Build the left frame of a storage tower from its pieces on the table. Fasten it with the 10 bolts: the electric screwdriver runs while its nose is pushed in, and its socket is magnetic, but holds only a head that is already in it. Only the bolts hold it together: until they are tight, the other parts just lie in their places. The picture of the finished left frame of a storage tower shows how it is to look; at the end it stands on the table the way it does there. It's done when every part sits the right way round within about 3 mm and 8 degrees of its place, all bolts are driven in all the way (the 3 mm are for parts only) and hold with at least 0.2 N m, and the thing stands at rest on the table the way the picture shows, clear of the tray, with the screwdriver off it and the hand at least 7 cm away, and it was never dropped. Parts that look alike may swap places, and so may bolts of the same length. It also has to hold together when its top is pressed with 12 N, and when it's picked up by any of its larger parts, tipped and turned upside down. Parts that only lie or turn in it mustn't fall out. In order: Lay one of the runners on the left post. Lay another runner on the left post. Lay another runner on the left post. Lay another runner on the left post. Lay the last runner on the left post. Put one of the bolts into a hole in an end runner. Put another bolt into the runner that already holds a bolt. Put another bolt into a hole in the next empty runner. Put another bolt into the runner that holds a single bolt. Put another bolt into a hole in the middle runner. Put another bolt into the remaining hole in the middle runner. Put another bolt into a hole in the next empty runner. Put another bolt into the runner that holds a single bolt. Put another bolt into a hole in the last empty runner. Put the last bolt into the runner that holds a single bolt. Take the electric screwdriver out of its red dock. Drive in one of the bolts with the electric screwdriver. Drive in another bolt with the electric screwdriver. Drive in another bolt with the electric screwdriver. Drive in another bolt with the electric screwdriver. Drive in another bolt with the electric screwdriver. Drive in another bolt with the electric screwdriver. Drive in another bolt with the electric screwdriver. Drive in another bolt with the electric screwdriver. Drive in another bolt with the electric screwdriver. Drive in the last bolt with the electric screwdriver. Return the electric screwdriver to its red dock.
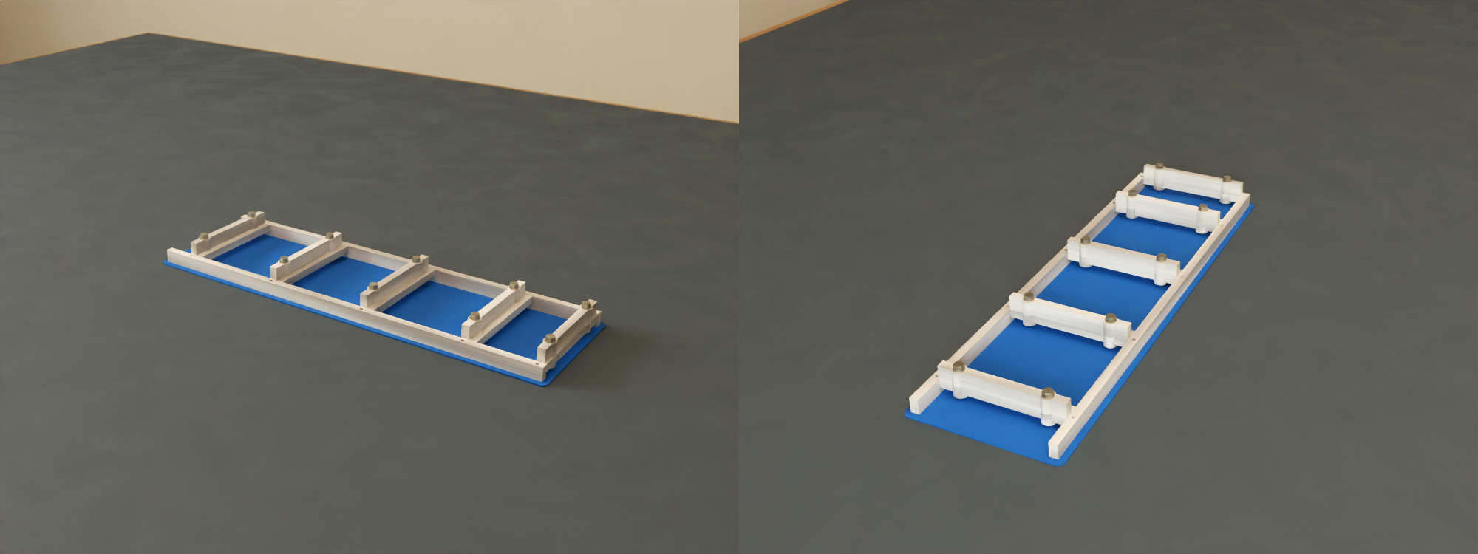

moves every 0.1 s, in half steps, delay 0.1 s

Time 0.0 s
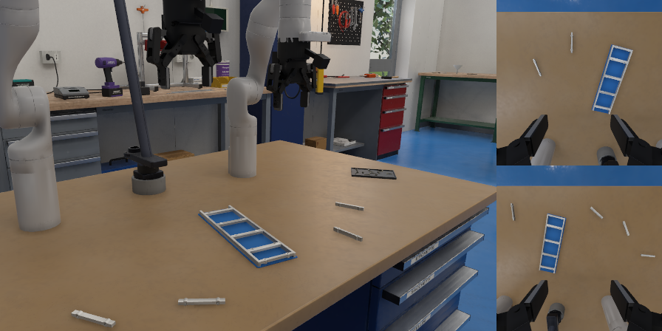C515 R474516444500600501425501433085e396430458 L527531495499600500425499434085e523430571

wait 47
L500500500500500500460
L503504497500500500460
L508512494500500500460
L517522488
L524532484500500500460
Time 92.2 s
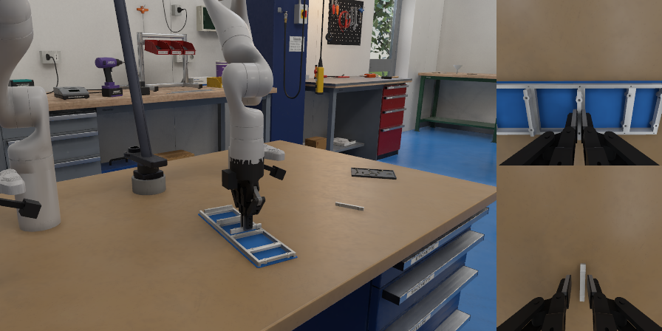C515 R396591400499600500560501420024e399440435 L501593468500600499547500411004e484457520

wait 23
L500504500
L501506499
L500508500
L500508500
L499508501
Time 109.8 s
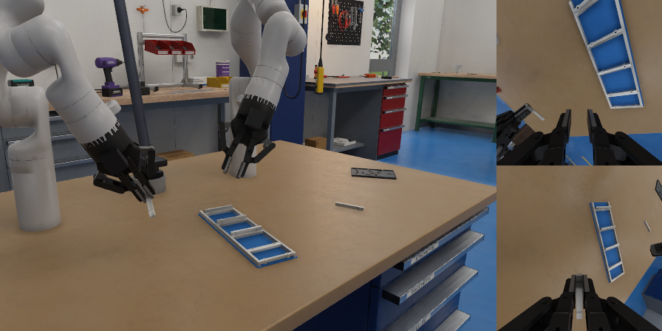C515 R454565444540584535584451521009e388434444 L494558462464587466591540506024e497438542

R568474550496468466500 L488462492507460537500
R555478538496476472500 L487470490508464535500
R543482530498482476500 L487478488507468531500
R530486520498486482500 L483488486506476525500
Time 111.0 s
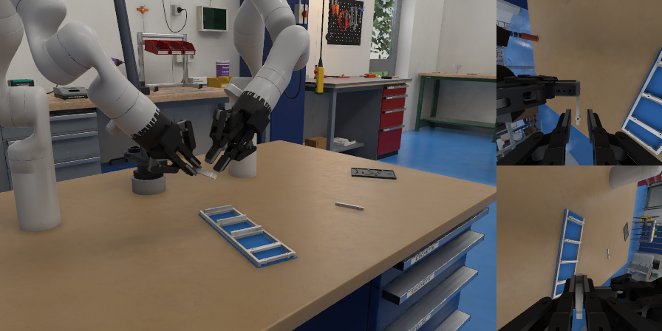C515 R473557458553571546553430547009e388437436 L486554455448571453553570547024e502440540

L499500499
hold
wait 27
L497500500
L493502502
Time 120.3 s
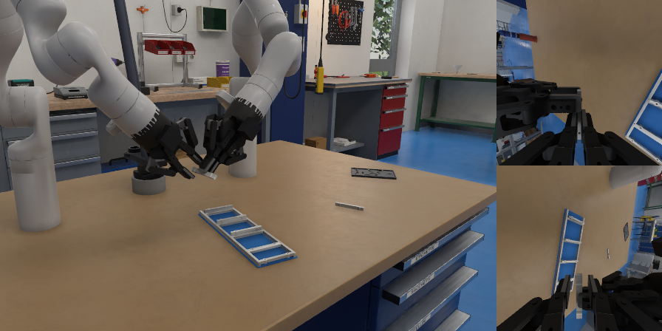C515 R473557458553571546553430547026e388437436 L481557454448571453553570547004e499441538

R487486488 L507490507
R480482484499500501500 L510492507500502497500
R471480473495500506500 L513494507497508492500
R461482466490500510500 L517498505497512486500
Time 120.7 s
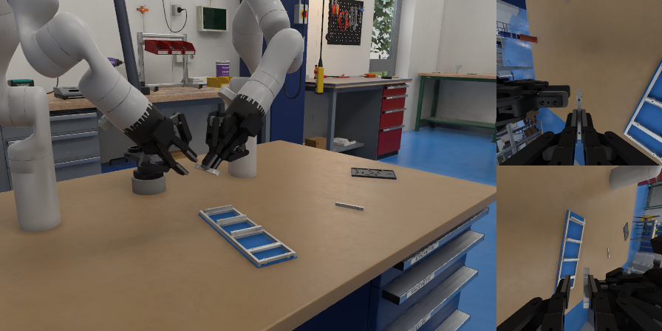C515 R469554455552572545554431548026e386435439 L483555455449572453555570546004e500440540

R449488455486500517500 L521502504495518482500
R439496448481498523500 L524508501494524475500
R432506441477498528500 L524520498493530469500
R427514437473500532500 L523526496493536466500
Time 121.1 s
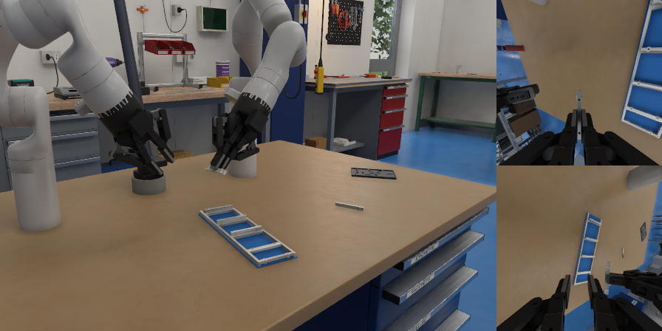C515 R457552445542583536562444555026e383431450 L488556456454577457571561533004e499440541

R423516430470500535500 L523530496495540465500
R420516430467498535500 L527530495495542465500
R424516432468500533500 L528532496495544465500
R432516438473500532500 L528530493496544466500e481518474
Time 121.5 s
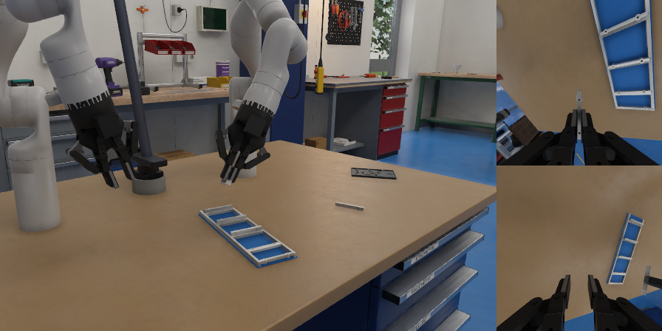C515 R441556430521596517572473564026e383428458 L493562455463586466591541506004e497442537

R446512449477500528500 L525532494499546469500
R459508459479498522500 L525532494502546469500
R472506471485498516500 L527532495501548470500
R478506482490500510500 L525532494502548472500
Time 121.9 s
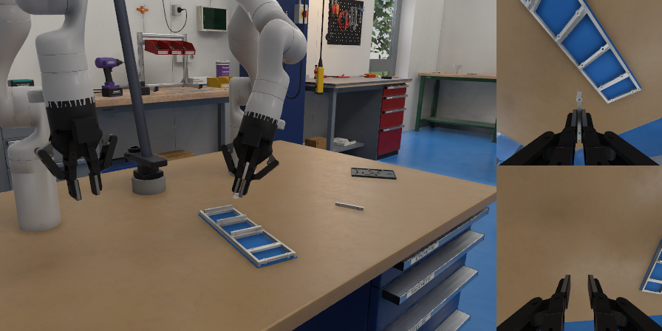C515 R430558420504600502575496566026e385428461 L498569453474594476594519473004e494446531

R490504493495500506500 L527532495503548473500
L525532494506550473500e481532465
L525530494509550476500
L525530494509548478500
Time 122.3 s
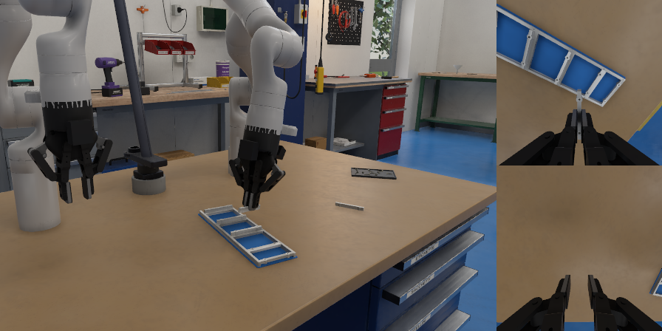C515 R428558419501600499575500567026e386428461 L504575452486598487580503440004e492452524

L524530495509544481500
L518534495509540484500
L515534495508534488500
L515536495507526490500
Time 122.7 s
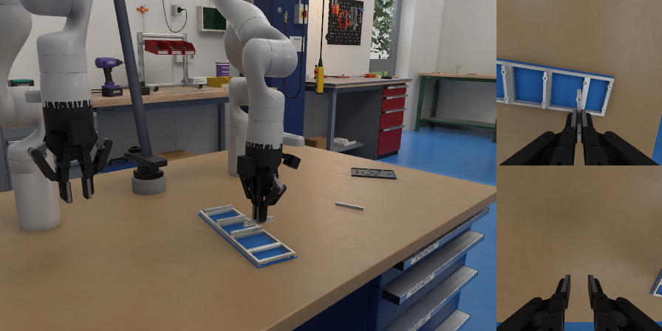C515 R428558419500600499575500567026e386428461 L508582451496600496557499418004e490459517

L513536498504518493500e489528479
L506532500503512494500
L501526501
L500524500
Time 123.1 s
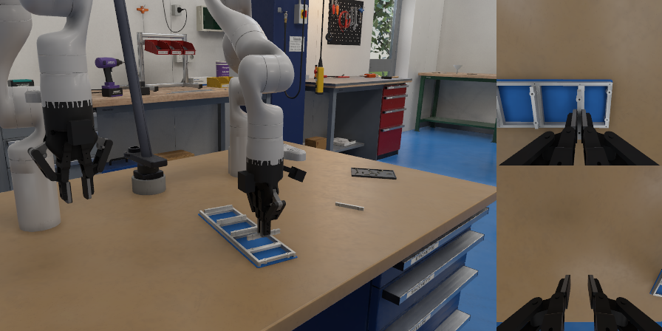C515 R428558419500600499575500567026e386428461 L510589450501600500547499411004e489465512

L500520500
L499510499
L500504500
hold
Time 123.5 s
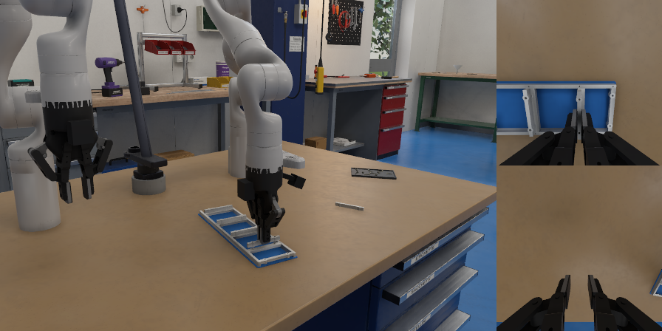C515 R428558419500600499575500567026e386428461 L510593450501600500547499412004e488467511

hold
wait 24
L499504499
L499506499
L500510500
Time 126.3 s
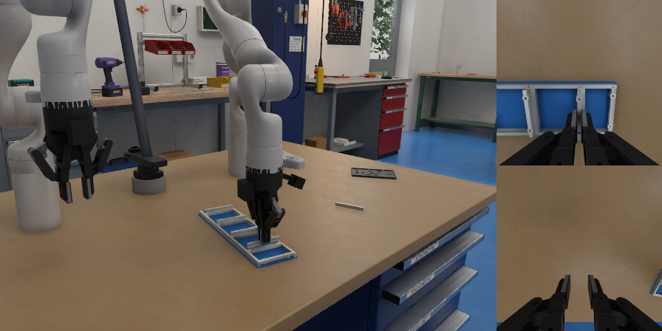C515 R428558419500600499575500567026e386428461 L510593450501600499547499412004e488467511

L501510499
L500510500
L500500500
hold
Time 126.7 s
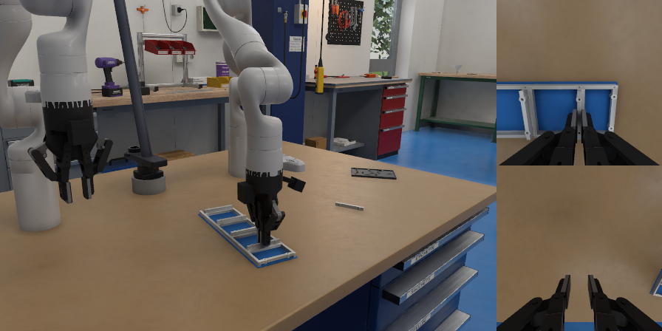C515 R428558419500600499575500567026e386428461 L510594450501600500547499412004e489468510

hold
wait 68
L500500500500500500514
L500500500500500500512
hold
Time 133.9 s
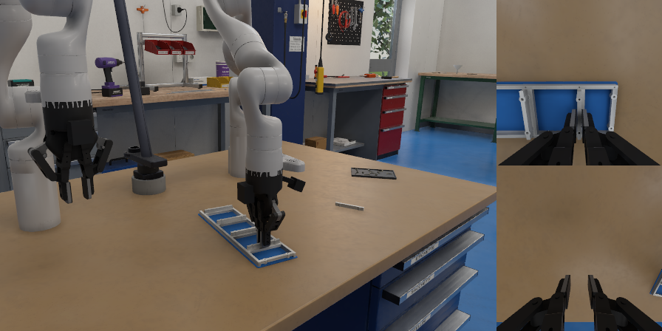C515 R428558419500600499575500567026e386428461 L510594450501600500547499412018e489468510

hold
L500498500
L500494500
L500488500500500500506
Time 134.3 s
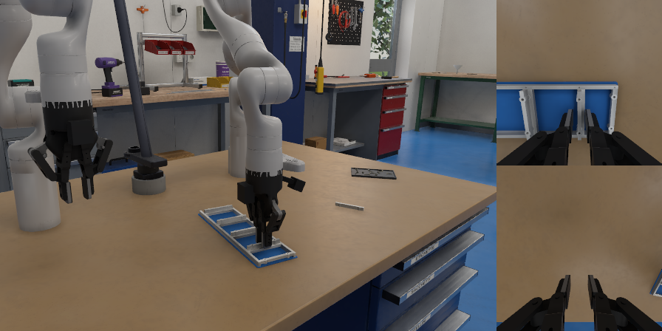C515 R428558419500600499575500567026e386428461 L510594450501600500547499412018e489468510

L503482500
L504476501500496500500
L509472508500490500500
L515472517500484500500
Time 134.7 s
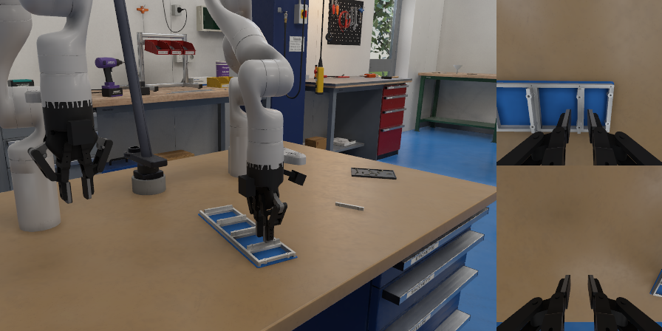C515 R428558419500600499575500567026e386428461 L511590451501600499549499413024e489466511

L522476529500476500500
L531480537500468500500
L538486547500458500500
L543492557500452500500
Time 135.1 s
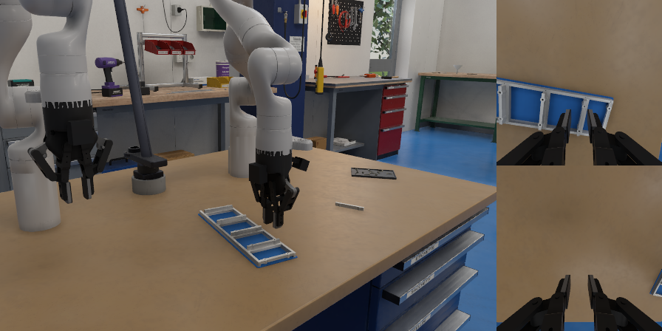C515 R428558419500600499575500567026e386428461 L516585457501600499565499424024e490461516

L547494561500448500500e504476523
L548492559499446501500
L547496561500446500500
L550496561500446500500
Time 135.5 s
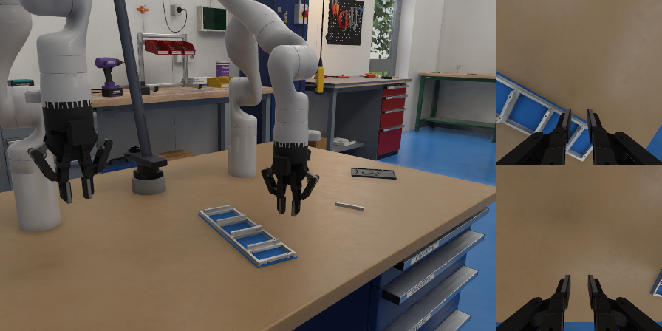C515 R428558419500600499575500567026e386428461 L527584470501600499589499455024e491455520

L547500561500446500500e506488511
L551498559499444499500
L549500562500446500500
L551500562500446500500
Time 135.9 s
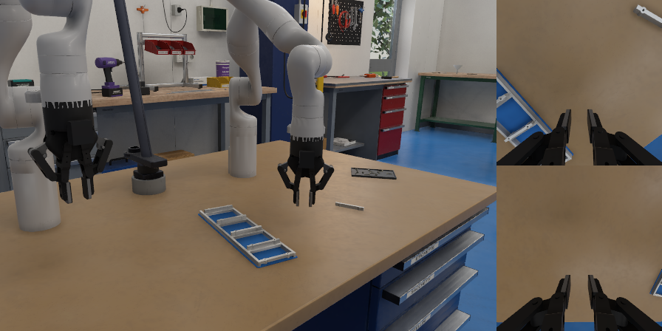C515 R428558419500600499575500567026e386428461 L537583483501600499600499494024e493452524

L550500564500446500500
L549502562500446500500e513498501
L551502559500444500500
L548502557500446500500
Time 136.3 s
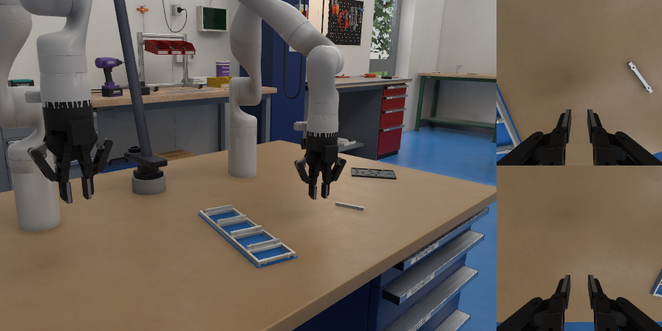C515 R428558419500600499575500567026e386428461 L548583496501600499594499534024e497450526

L548500559501446499500
L548500559501446499500
L544504555500448500500
L541508550500454500500
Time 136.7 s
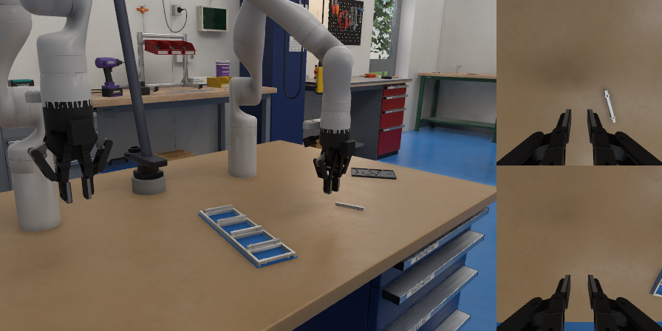C515 R428558419500600499575500567026e386428461 L559584509502600500572499569024e502450526

L534514543500462500500e525514488
L528518535500470500500
L521518525500478500500
L515516517500486500500
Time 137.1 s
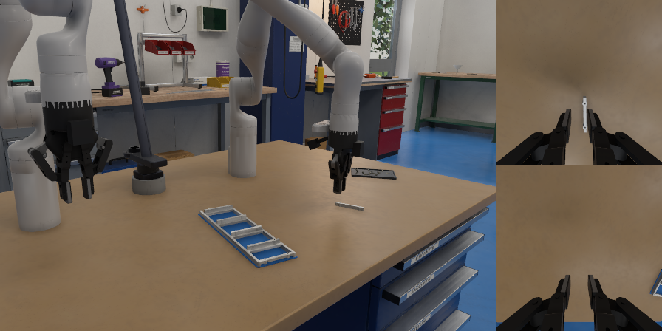C515 R428558419500600499575500567026e386428461 L566587517501600499552500586024e508453524

L506516508501494501500
L503512503
hold
L500502500
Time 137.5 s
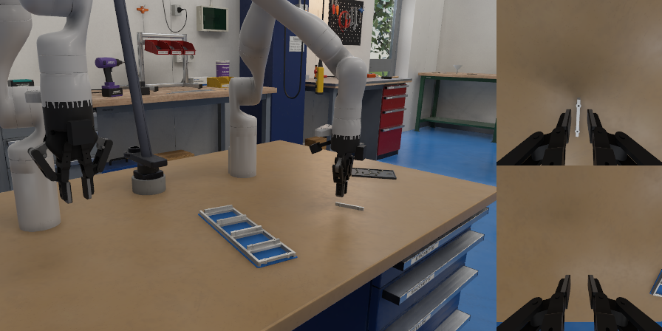C515 R428558419500600499575500567026e386428461 L567590519501600500548500588024e511455522

hold
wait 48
L503502497
L508506494500502500500
L518514490500504500500
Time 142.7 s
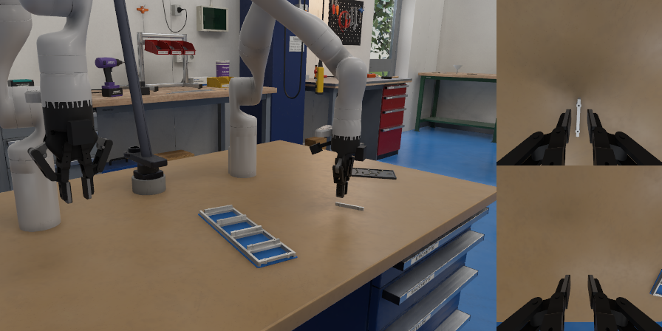C515 R428558419500600499575500567026e386428461 L567590519501600500548500588024e511455522

L524522487500504500500
L522524488500504500500
L514524491500504500500
L508520494
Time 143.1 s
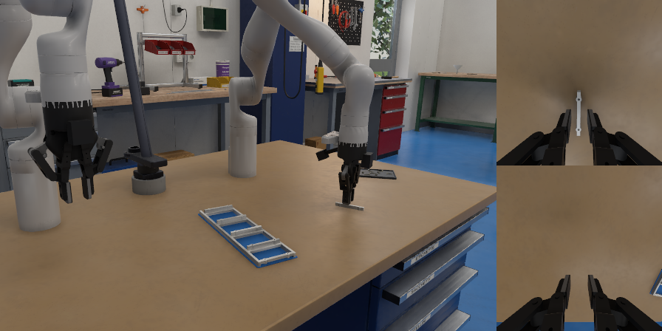C515 R428558419500600499575500567026e386428461 L572595516501600501551499586024e515459519

L501512499
L501504501
hold
hold
L500500500499500499476
